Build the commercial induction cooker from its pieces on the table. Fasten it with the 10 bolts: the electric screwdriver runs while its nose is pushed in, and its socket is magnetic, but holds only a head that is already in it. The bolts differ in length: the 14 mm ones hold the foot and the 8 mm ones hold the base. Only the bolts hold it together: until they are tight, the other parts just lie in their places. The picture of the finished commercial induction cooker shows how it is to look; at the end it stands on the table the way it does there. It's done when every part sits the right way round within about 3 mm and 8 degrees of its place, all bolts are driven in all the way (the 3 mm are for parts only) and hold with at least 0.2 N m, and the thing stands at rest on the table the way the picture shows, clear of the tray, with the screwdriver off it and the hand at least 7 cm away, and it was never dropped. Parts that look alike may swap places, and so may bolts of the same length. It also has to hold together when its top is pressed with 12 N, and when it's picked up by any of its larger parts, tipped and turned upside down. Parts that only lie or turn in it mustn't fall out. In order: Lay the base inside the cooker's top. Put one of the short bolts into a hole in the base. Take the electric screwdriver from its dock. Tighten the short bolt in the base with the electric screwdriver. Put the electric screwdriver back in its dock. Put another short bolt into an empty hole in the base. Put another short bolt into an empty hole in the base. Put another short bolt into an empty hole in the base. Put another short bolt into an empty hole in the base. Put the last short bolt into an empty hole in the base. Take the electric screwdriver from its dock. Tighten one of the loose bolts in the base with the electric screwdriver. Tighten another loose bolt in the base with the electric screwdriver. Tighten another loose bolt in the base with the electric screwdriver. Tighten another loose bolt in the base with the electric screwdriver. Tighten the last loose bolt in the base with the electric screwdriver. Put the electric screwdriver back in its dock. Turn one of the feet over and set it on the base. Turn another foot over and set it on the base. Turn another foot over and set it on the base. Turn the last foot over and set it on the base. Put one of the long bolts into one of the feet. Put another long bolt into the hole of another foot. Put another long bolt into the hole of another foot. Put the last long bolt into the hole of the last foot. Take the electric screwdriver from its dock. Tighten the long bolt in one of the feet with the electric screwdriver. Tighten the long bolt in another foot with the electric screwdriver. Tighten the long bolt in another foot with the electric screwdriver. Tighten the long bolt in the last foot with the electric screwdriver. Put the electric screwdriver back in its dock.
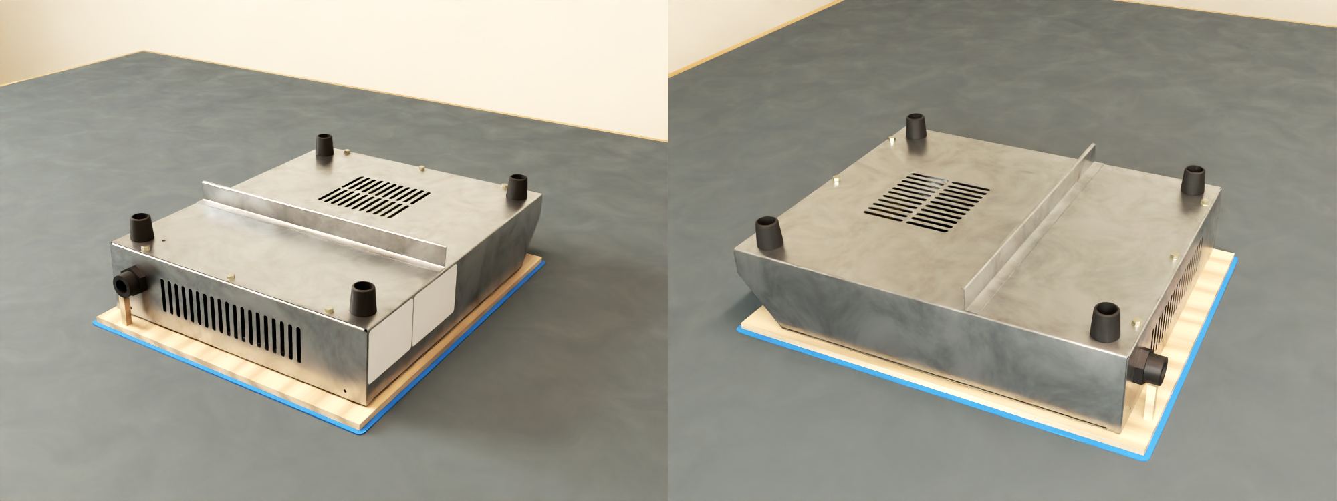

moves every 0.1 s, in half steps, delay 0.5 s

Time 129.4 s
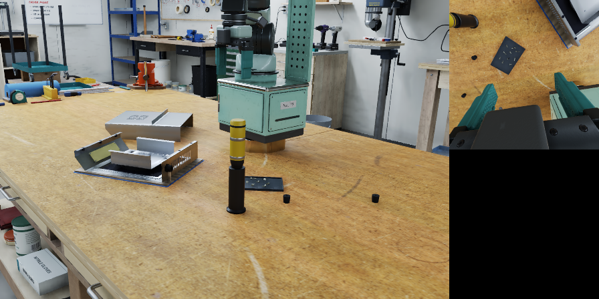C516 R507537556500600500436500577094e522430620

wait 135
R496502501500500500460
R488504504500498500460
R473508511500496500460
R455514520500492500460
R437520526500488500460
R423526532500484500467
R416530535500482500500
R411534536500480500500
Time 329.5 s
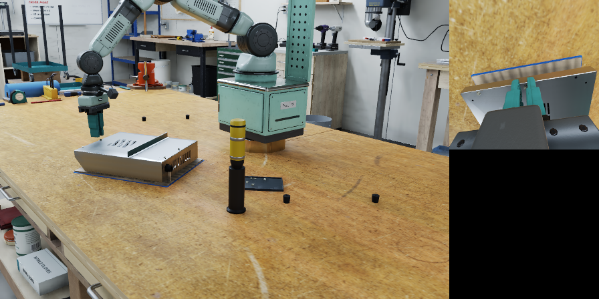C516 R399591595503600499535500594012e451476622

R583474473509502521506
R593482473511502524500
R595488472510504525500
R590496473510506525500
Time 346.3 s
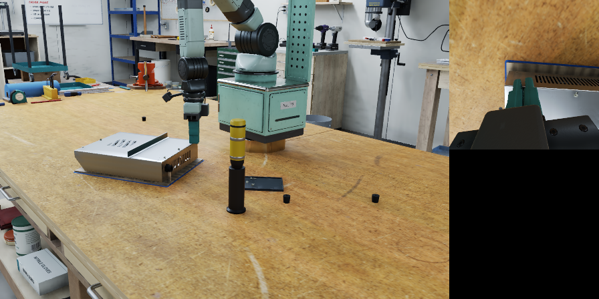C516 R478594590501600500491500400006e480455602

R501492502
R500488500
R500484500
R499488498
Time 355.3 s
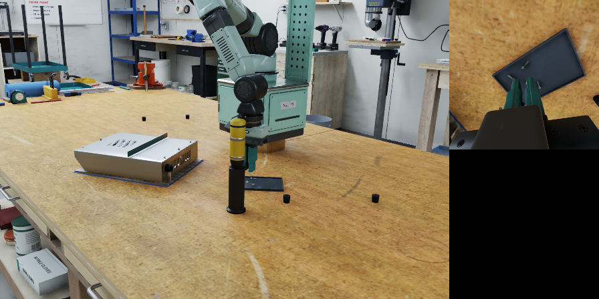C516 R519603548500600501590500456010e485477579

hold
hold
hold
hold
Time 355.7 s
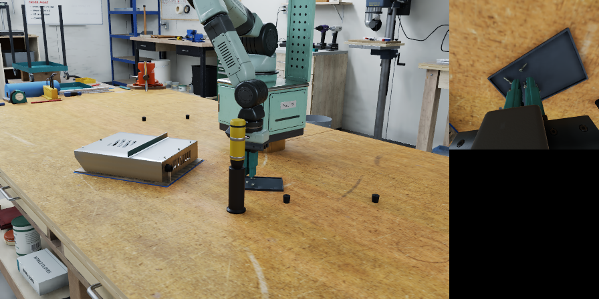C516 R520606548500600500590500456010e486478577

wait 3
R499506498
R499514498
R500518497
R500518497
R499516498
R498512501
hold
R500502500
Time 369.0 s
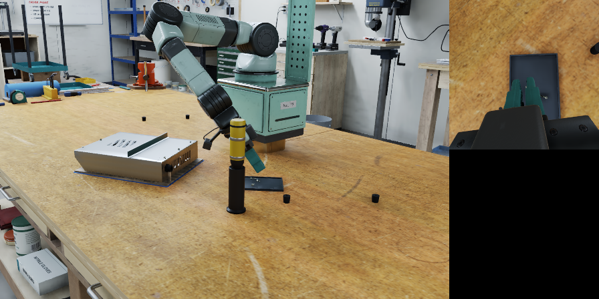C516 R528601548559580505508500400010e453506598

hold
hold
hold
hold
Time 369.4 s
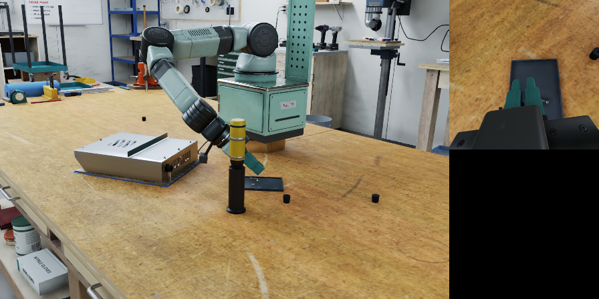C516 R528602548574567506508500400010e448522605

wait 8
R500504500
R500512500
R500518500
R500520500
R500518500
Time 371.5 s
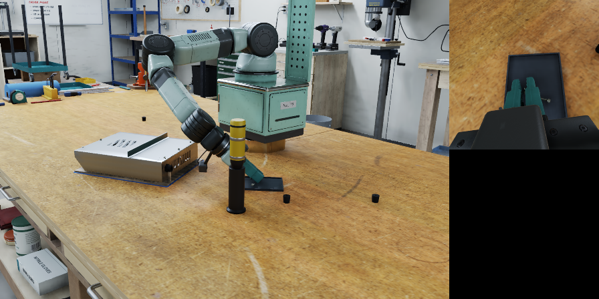C516 R528608548575566506508500400010e449527605

hold
hold
R500500500500500500490
hold
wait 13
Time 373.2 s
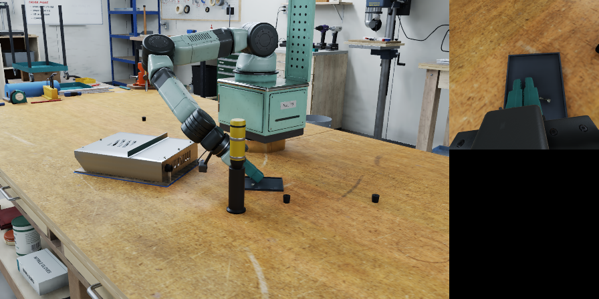C516 R528608548575566506508500400006e449527605

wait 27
R500496500
R500490500
R495476504500500503500
R489460506499496506500
R471448515499486511500
R451448525497474522500
R439456532495464529500
R436464535492460532500
R436472538489458531500e508428507
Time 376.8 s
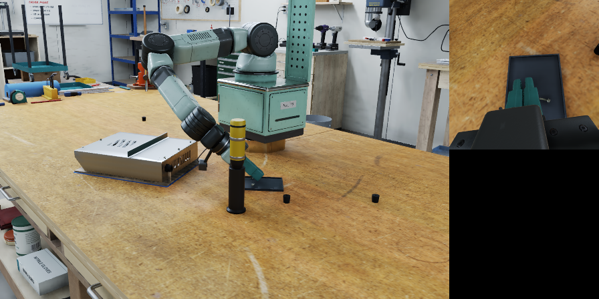C516 R527605549574567506508500400006e448522606

R434474539486456531500
R433478537487456528500
R431482536485456527500
R430484537483456524500
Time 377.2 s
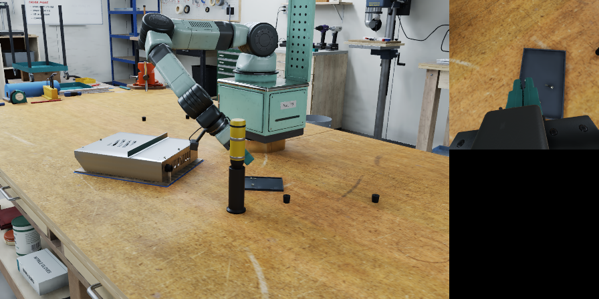C516 R518595553562577515524499403006e448509606

R430484540482454522500
R431486541482454519500e495456552
R432486540481452518500
R432486540481452512500
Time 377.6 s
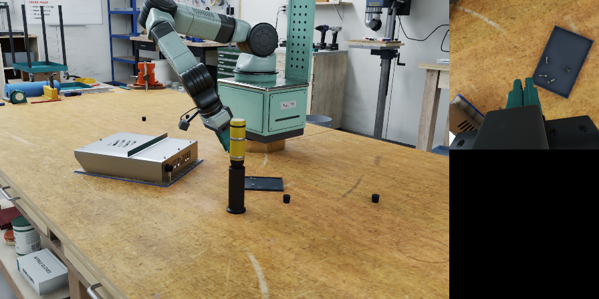C516 R505590561538590523552499415006e449494608

R430486540482452509500
R428490541483454508500
R425490541483452508500e489486587
R428492538485454504500
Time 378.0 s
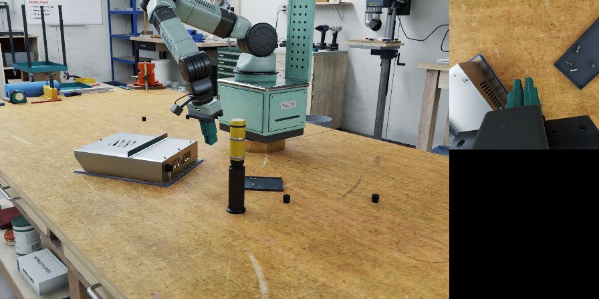C516 R490587569516597519577500436006e449483617

R428490538487454503500
R431492539488454501500
R432492540490454500500
R433496537492454499500e497516581
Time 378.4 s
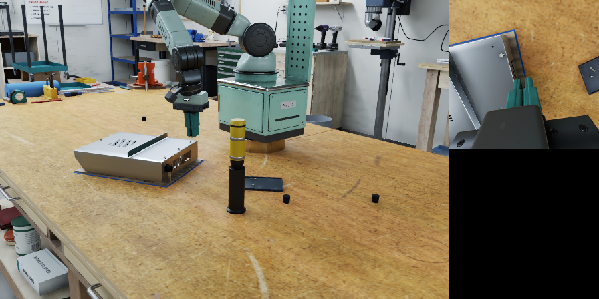C516 R476584577504600509594499466006e448476632

R430496537494454499500
R430496537496454498500
R431496536497456500500
R433498537500454500500
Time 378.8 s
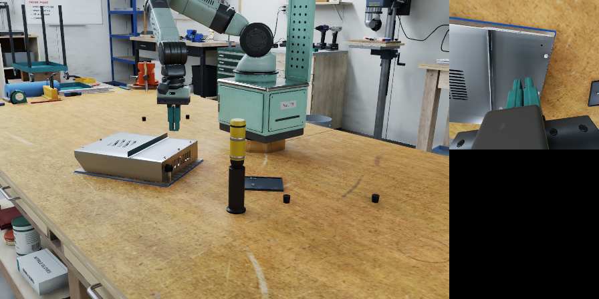C516 R461582585500600500600500499006e446475650

R432500540501452502500e499528544
R432502540502454503500
R430506540504454505500
R428508541506452505500
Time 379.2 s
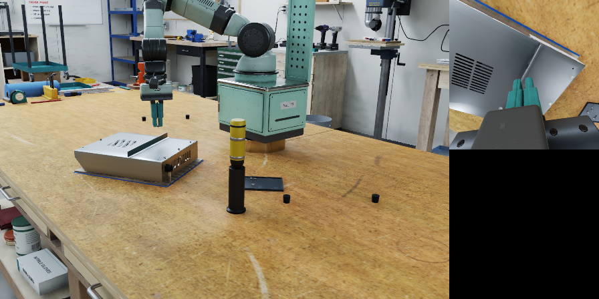C516 R447581593502600495595500532006e446479665

R429510543508452507500
R428514541507454509500
R430518537506456511500e495526514
R436524532505462509500
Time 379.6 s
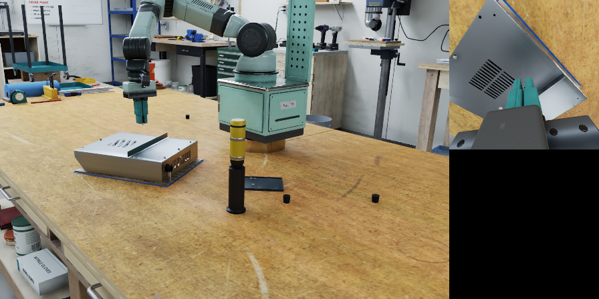C516 R433581601503600496580500560006e446484674

R450528527503472508500
R468528517502484506500
R482524509501492504500
R492516503
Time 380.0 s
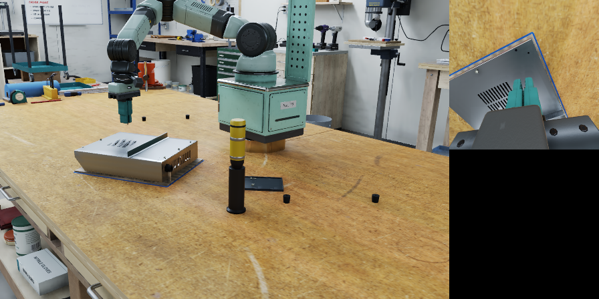C516 R418583610499600501555500583006e446488677

R498508501
hold
hold
hold
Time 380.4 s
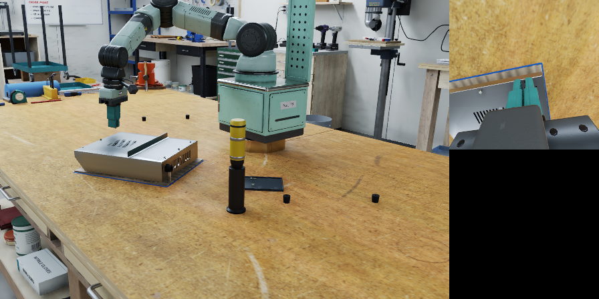C516 R407589616493600503536500593006e444494679

hold
hold
hold
hold
hold
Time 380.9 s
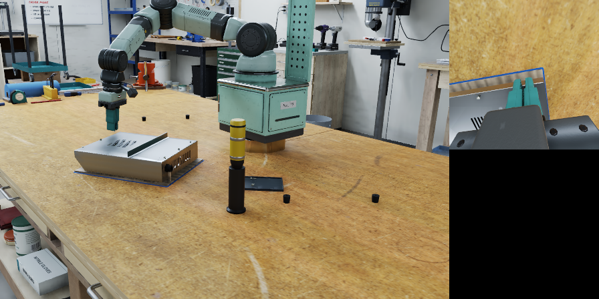C516 R406591616492600503535500594006e444494679

hold
R502502499
R506504498
R508506497
R505506496
R502506499
R500506500
R500506500
R500504500
R498502501
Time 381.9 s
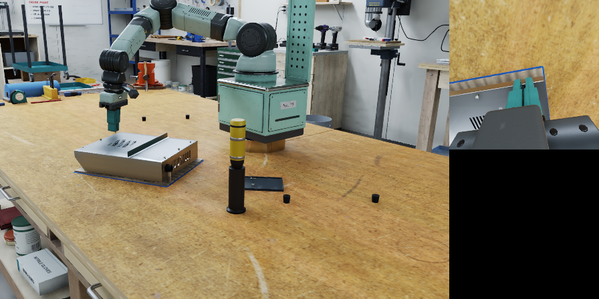C516 R407592615492600503535500594006e444494678

R498502501
R499504498
hold
R500502500
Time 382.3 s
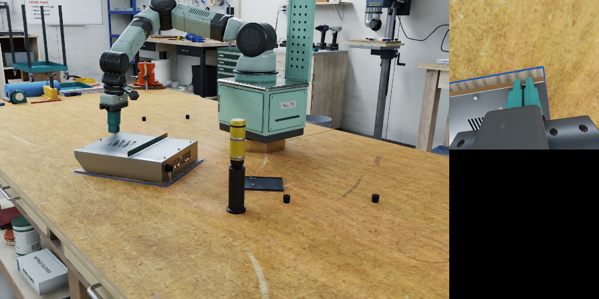C516 R407593615492600503535500594006e444495678

R500502500
hold
R500502500
R500502500
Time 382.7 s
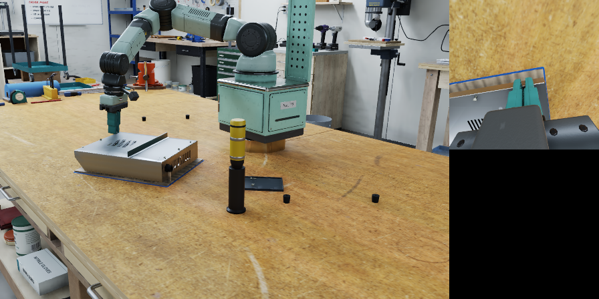C516 R407594615492600503535500594006e444496678

hold
hold
hold
hold
hold
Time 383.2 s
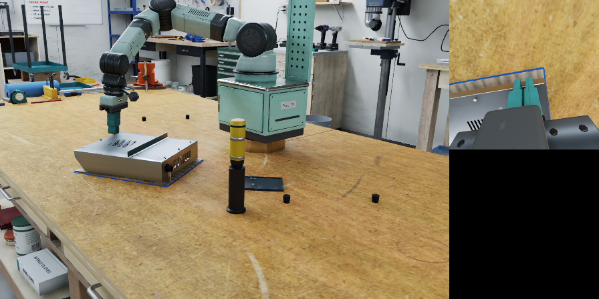C516 R407594616492600503535500594006e444496678

R500502500500500500514
R500502500500500500506
hold
hold
hold
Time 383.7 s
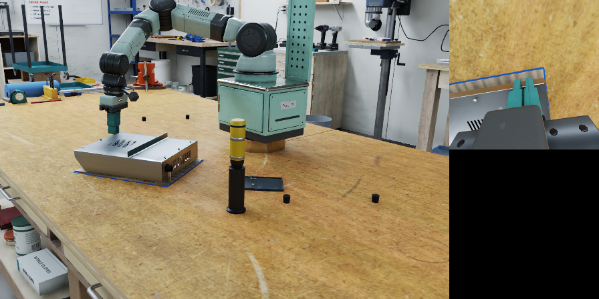C516 R407594616492600503535500594006e444496678

R500498500
R500492500
R499486498
R499484498
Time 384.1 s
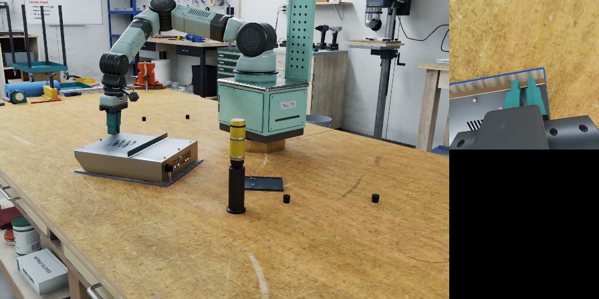C516 R407594616492600503535500594012e444496678

R499488498
hold
hold
hold
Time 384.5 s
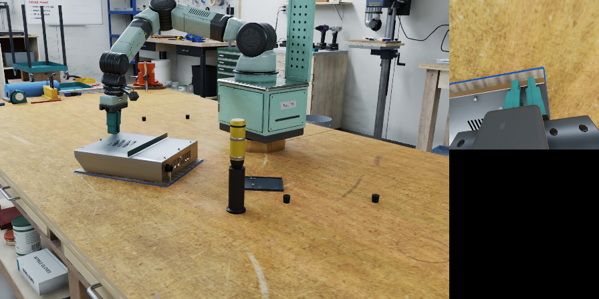C516 R407593615492600503535500594012e444496678

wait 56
R500500500500500500540
R500490500500500500540
R502474499500498500540
R507452492500498500535e508474504
R514430482500498500500
R528418468500494500500
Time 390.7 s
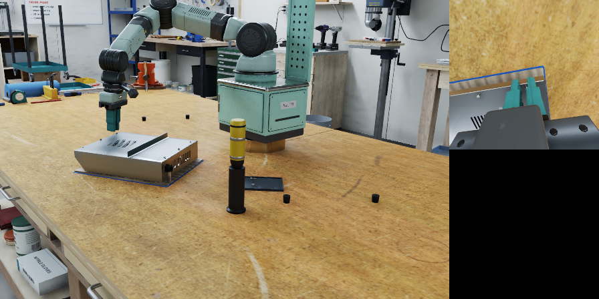C516 R407591615492600503535500594012e444494678

R542416457502490499500
R555426447500486497500e511456479
R562434439500484497500
R567442430499480498500
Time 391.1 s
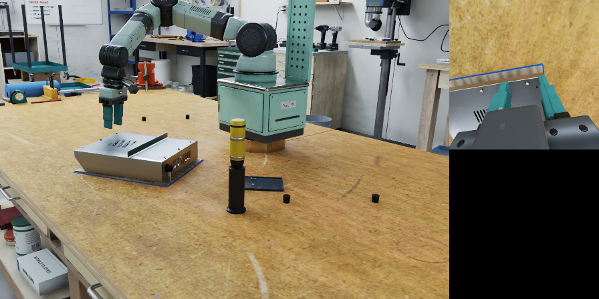C516 R408586615492600503534500594052e445491678

R566452426499480498500
R568456424500480497500e499480453
R571460425500478497500
R572464423500478497500
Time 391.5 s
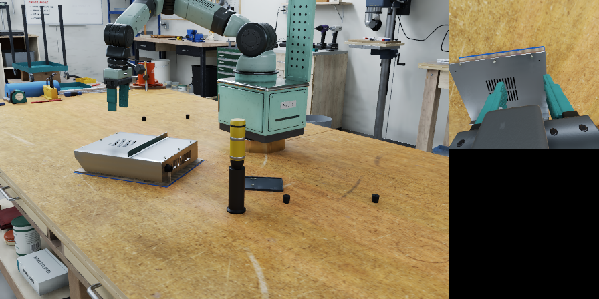C516 R415569606492600502528500596060e448480675

R571468422500478497500
R570474420499478498500
R570478417499478498500e497498428
R573482418500478497500
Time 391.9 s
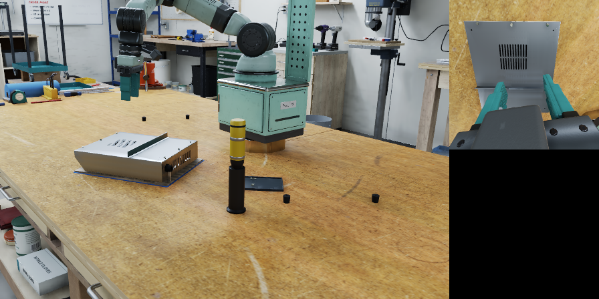C516 R429559591493600501514500599060e449474667

R574486417500478497500
R573488418499478498500
R573488418499478498500
R573488418500478497500e514512413
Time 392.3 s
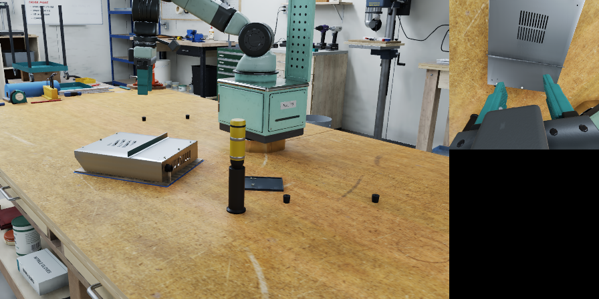C516 R444552575494600500498500600060e449470654

R576488418500478497500
R576490418500476497500
R573494415500476500500
R569498416500478500500
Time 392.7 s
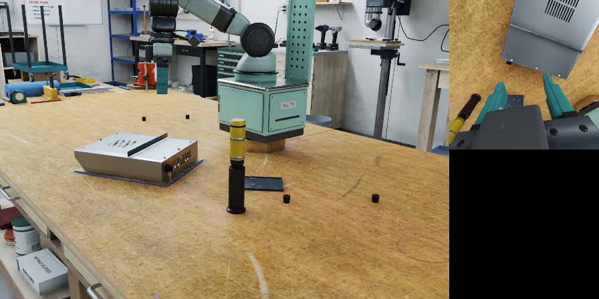C516 R459548558496600499482500598060e450471637

R572500413499478498500
R573502415500478497500e542532411
R574502417500478497500
R576504418500478500500
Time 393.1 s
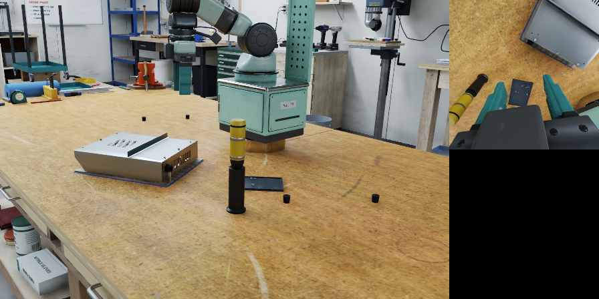C516 R475546541498600499466500594060e454473618

R572508423500480500500
R564514432500482500500
R553518444499486498500
R535518460499492498500
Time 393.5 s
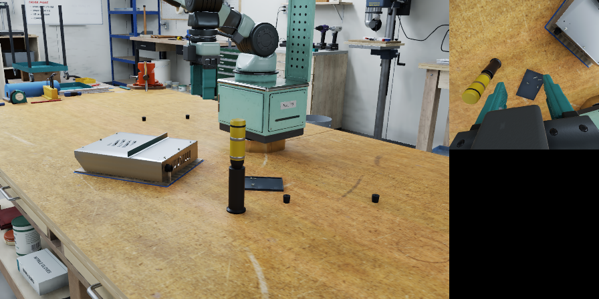C516 R490546523499600500452500588060e462477599

R522518476500496500500
R507512489500498500500
R502506496
hold
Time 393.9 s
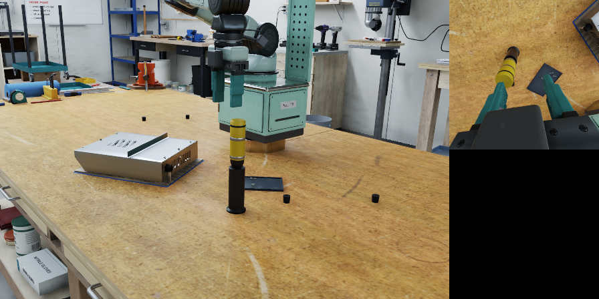C516 R505547507499600500439499580060e475484582

hold
hold
hold
hold
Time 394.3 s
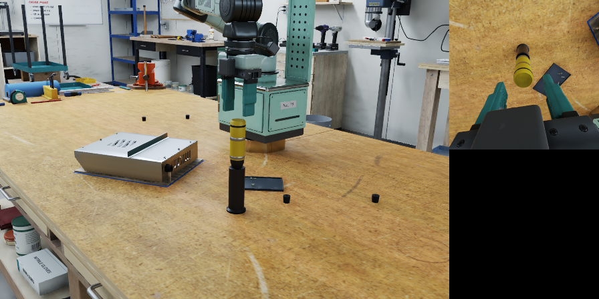C516 R510551501500600501436499577060e480487577

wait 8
R500504500
R500510500
R500522500
R500534500
R500548500
R500556500
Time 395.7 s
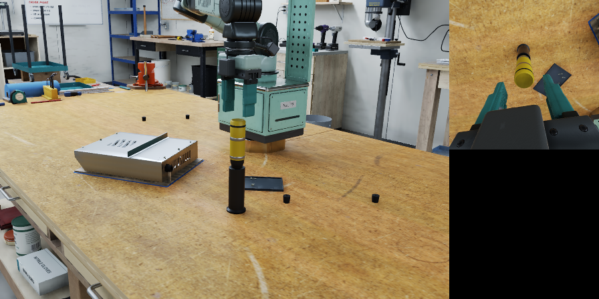C516 R510551501500600500436500577060e480487577

R501558502
R501554502
R497542500
R497528500
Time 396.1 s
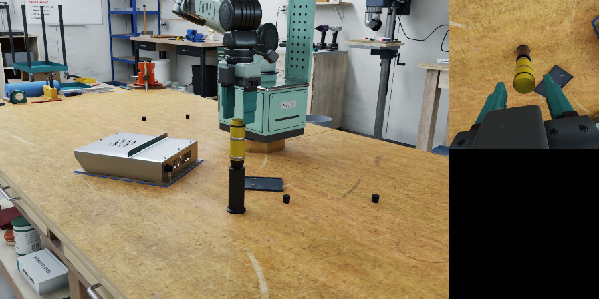C516 R510558501500600500436500577060e479491576

R500518500
R502512499
hold
hold
